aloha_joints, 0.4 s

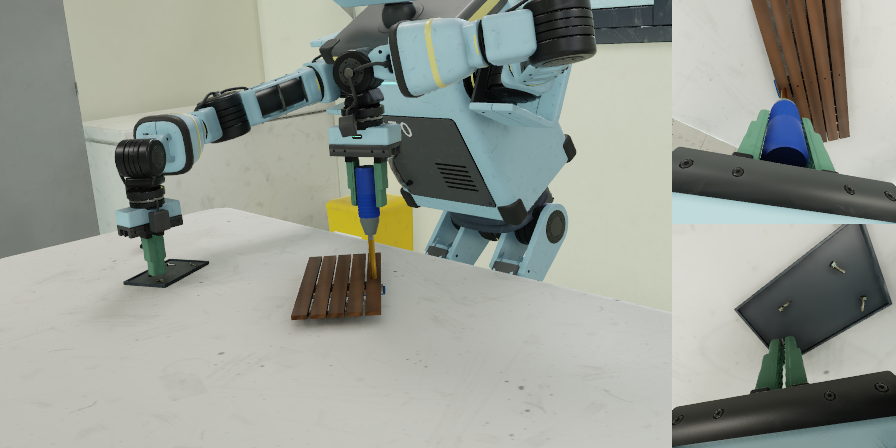R joints 110 8 -84 43 79 -85 119, 671 -123 30, 0 0 -100, -100 -9 0, 5. L joints 144 52 -111 119 101 -81 83, 448 238 161, 1 0 -100, 33 -94 1, 36. Torso joints 357. Base. Camera 1299 1245 453, -59 -77 -24, -78 63 -8
[2.515, 0.912, -1.936, 2.079, 1.766, -1.418, 1.446, 0.33, 1.917, 0.146, -1.459, 0.744, 1.382, -1.489, 2.083, 0.05, 0.357, 0.000, 0.000, 0.000]

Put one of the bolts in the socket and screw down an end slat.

[2.515, 0.964, -1.924, 2.104, 1.763, -1.395, 1.425, 0.00, 1.917, 0.146, -1.459, 0.745, 1.382, -1.490, 2.085, 0.07, 0.357, 0.000, 0.000, 0.000]
